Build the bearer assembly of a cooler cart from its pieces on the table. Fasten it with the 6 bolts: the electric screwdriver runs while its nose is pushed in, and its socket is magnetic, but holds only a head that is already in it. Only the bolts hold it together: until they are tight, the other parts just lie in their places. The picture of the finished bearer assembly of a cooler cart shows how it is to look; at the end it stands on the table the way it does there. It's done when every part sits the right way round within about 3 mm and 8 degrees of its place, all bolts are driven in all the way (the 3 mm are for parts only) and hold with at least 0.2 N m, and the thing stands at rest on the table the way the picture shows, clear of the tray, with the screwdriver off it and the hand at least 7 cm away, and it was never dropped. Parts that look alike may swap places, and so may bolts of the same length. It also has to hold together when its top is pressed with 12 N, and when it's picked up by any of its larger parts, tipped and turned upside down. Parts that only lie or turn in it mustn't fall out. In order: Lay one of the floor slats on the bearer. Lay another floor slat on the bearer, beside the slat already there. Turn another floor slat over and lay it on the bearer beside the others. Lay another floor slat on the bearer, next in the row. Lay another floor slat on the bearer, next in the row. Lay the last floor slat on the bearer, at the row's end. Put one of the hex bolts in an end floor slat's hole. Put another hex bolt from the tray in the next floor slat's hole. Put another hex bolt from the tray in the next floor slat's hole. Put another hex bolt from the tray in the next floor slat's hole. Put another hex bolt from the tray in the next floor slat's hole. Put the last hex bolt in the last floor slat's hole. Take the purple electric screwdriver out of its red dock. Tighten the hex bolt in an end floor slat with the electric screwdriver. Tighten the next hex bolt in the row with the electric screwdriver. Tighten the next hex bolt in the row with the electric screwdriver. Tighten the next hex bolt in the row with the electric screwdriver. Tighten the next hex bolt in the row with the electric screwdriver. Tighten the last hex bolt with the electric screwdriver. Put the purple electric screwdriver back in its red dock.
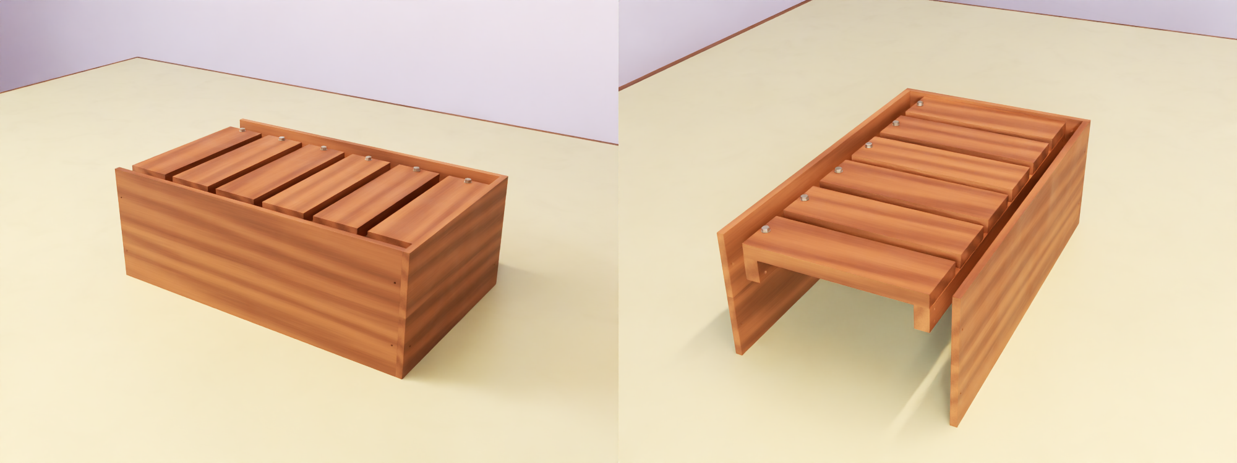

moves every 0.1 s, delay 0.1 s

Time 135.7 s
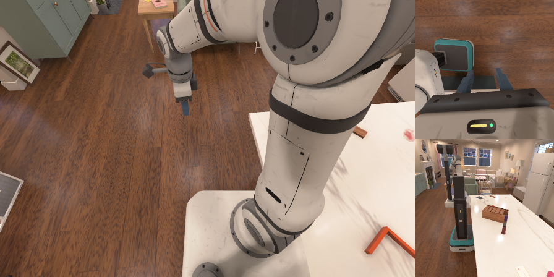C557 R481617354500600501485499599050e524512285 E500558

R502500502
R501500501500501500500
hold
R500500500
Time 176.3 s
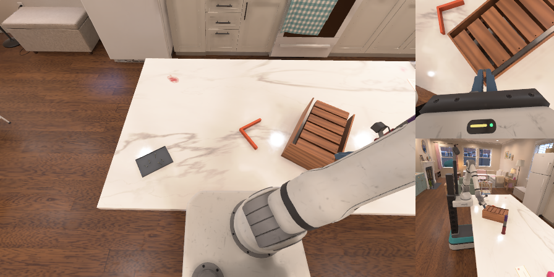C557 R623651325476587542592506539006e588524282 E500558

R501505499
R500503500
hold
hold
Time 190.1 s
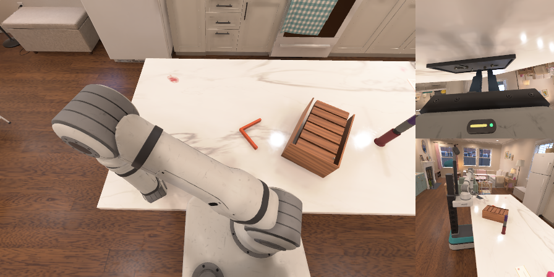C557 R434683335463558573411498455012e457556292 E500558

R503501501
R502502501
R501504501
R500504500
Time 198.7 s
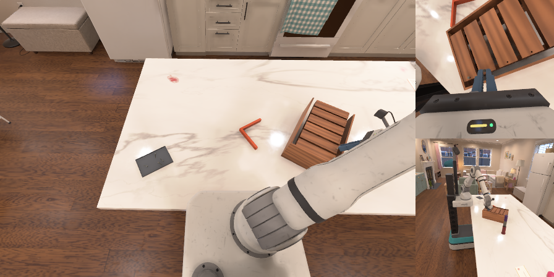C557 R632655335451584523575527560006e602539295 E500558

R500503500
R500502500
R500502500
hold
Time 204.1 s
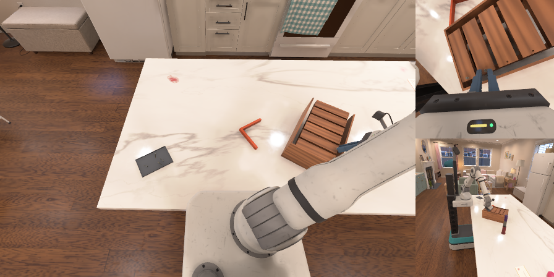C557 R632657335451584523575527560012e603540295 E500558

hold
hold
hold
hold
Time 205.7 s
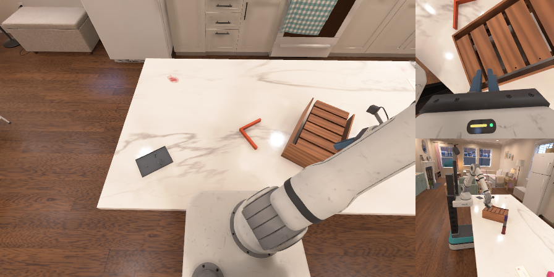C557 R624651336456588519577526559012e594532295 E500558

R449497502492501492500
R448500502493501492500
R448502502493501492500
R448502502492501493500
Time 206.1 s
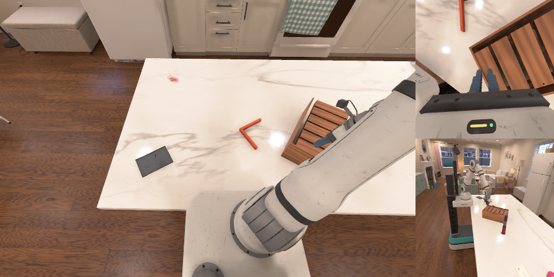C557 R603649337467594511581522555012e577522295 E500558

R448503502492501493500
R448505501492501493500
R448505501492502493500
R448505502492502493500
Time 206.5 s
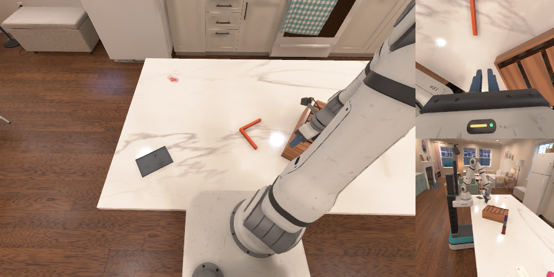C557 R580651337478597500584519551012e562517296 E500558

R448505503492502493500
R448505503492502494500
R448506503492502494500
R448506502492502494500
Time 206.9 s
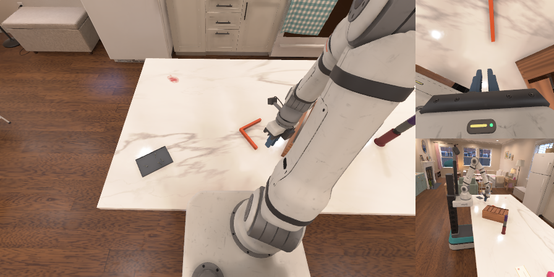C557 R555654338490599487587515546012e547516302 E500558

R447506502491502494500
R447507502491502494500
R447507503491503494500
R447508502490503494500
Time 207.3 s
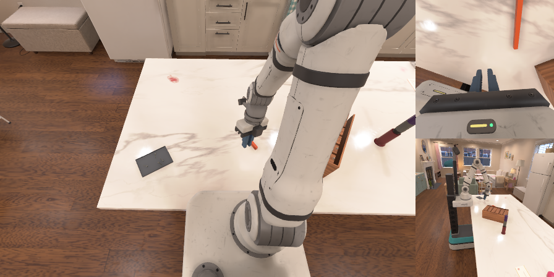C557 R536656339499597476590512543012e538518308 E500558

R447508502490503495500
R448508502490503495500
R448508503490503495500
R448509503490503495500
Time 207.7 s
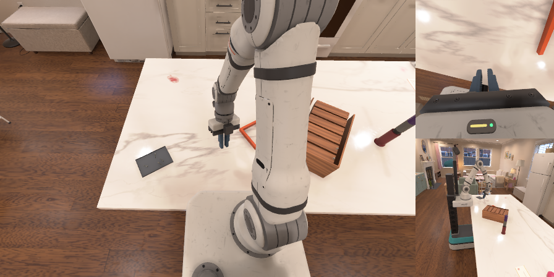C557 R514659340507593463592509538012e523525317 E500558

R448509503490503495500
R447509502490504495500
R446510502490504495500
R446512503489504496500
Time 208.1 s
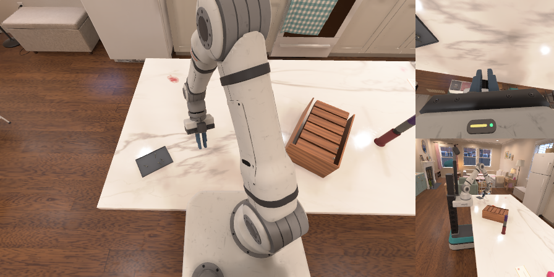C557 R491663341513586450594505533012e507535325 E500558

R447512503489504496500
R449512504490504496500
R451512503490504496500
R454512503490504497500
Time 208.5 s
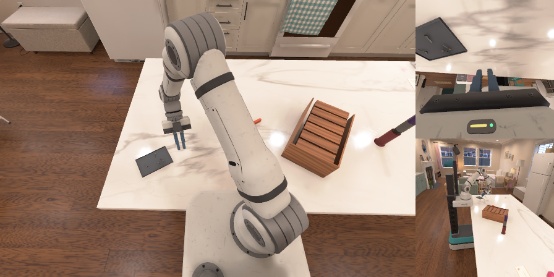C557 R469668342516576437596502527012e492550331 E500558

R458512502491503497500
R462512502492503497500
R468512501492503498500
R473512501493503498500
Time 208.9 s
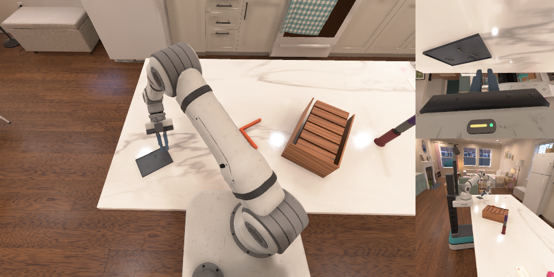C557 R451673342518566427597499523012e481566335 E500558

R478512501495503499500
R482513501496502499500
R489512501497501499500
R493511500498501500500
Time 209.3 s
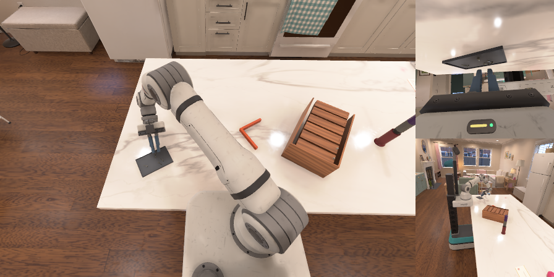C557 R441678343517560422598498520012e476579338 E500558

R496507500499501500500
R498504500
R499502500
hold
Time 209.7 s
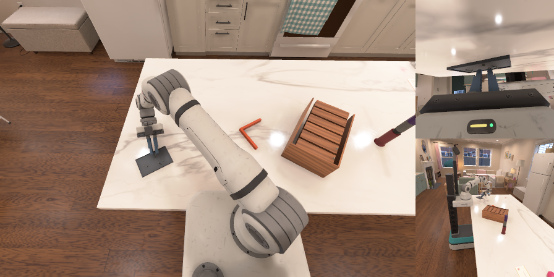C557 R439682343517558420598498520012e474584338 E500558

hold
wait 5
R500500500
R500502500
R500504500
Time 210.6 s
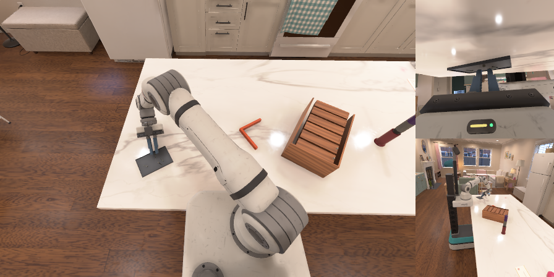C557 R439682343517558420598498519012e474584338 E500558

R500506500
R500506500
R500505500
R500503500500500500488
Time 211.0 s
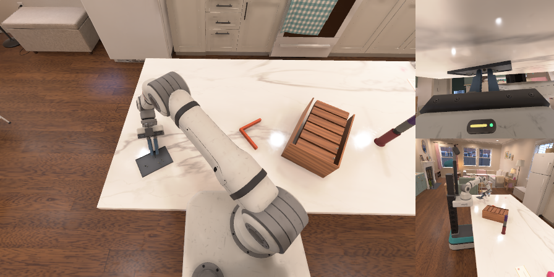C557 R439684343517558420598498519012e474586339 E500558

R500500500
hold
hold
hold
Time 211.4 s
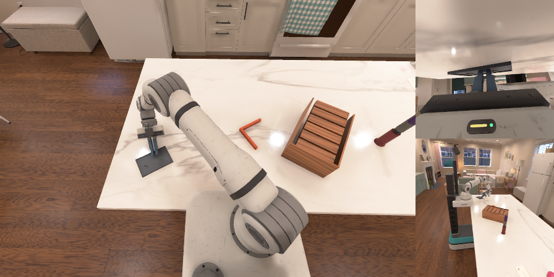C557 R439684343517558420598498519006e474586339 E500558

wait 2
R500498500
R501496500
R504492500501500500500
R509487500502500500500
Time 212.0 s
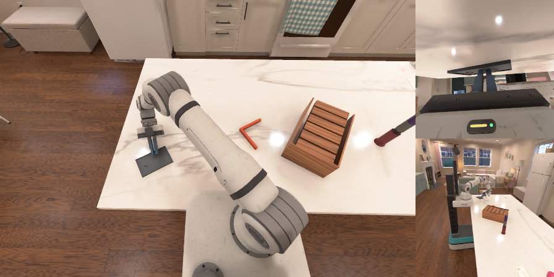C557 R439683343517558420598498519006e474586338 E500558

R517482500504499501500
R527479500506499502500
R537479501508498502500
R544480501510498502500
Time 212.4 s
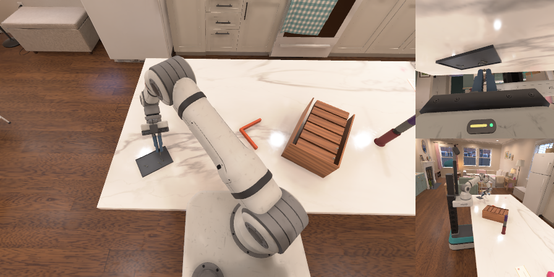C557 R448676343516564425598499520006e478573337 E500558

R549482501511498502500
R551484501511498502500
R552486502511497501500
R552488502511497501500
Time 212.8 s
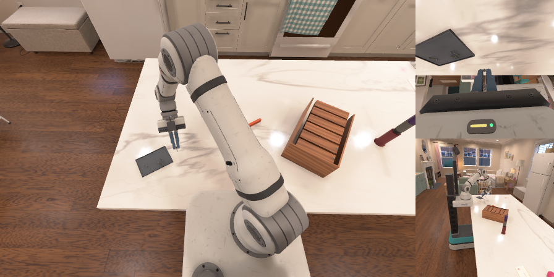C557 R469669343515575436598499522006e490554334 E500558

R553489501510498502500
R553489501510498502500
R553489501511498502500
R552489501511498502500
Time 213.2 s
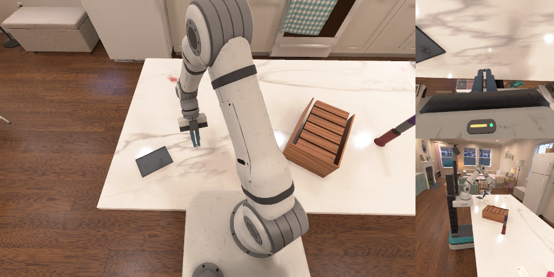C557 R491664344514585449597498525006e505539328 E500558

R553490501511498503500
R553491502511497503500
R553491502510497502500
R553490502510498502500
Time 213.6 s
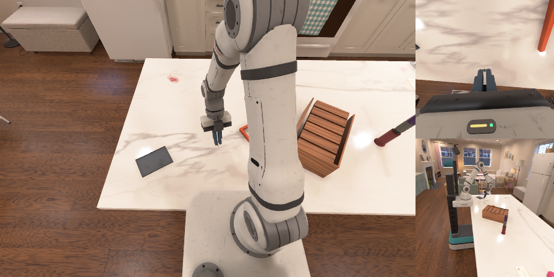C557 R513660344511592463596499527006e520528320 E500558

R553491502511498502500
R553491501511498502500
R553492501511498502500
R553492502510498503500
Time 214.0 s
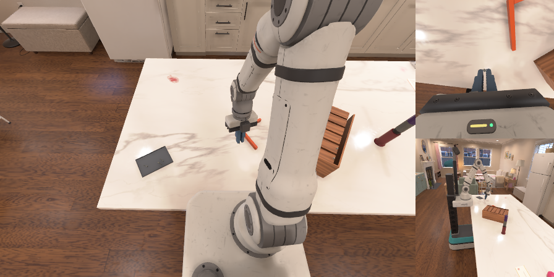C557 R538656345508598480595499530006e536519308 E500558

R554492502510498503500
R554492502510498503500
R554493502511498502500
R554493501511498502500
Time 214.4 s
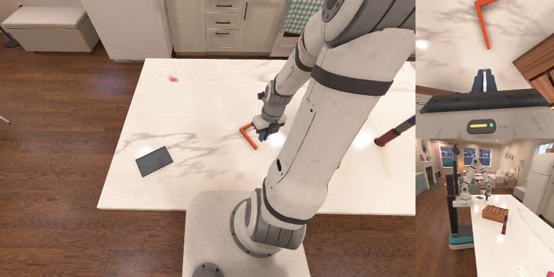C557 R558653345503600493595500532006e545516302 E500558

R554493501510499503500
R554493502510499503500
R554494502510498503500
R554495501510498503500
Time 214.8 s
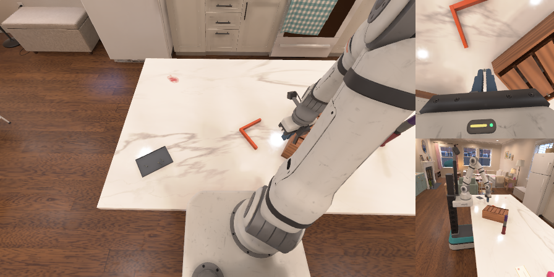C557 R580650345498600509594499534006e554515295 E500558

R555495501510498503500
R554496502510498503500
R552497501509499503500
R551497501509499503500
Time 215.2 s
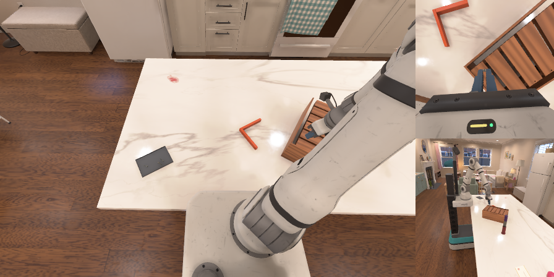C557 R606648346491597524593499537006e569518293 E500558

R548497501509498503500
R544499501509498503500
R539500501508499503500
R535501500507500503500
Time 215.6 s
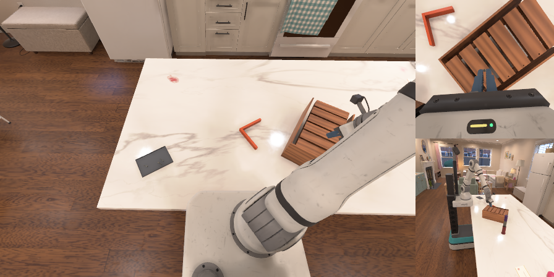C557 R623648346486593535592499539006e579522293 E500558

R530503500505499502500
R526505500505499502500
R520508501504499502500
R515510500503500501500
